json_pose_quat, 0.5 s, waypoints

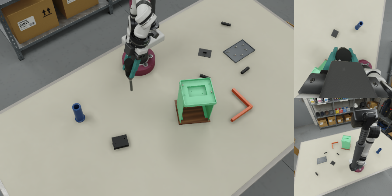R 243 -222 1120, -2 -32 -95, -100 3 1, 36. Camera 899 -643 2135, -43 33 -84, 61 79 0
{"arm": {"position": [0.243, -0.222, 1.120], "rotation": [0.119, 0.688, -0.708, 0.108], "gripper": 0.036}}

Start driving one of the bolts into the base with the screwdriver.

{"arm": {"position": [0.333, -0.096, 1.140], "rotation": [0.073, 0.875, -0.459, 0.137], "gripper": 0.000}}
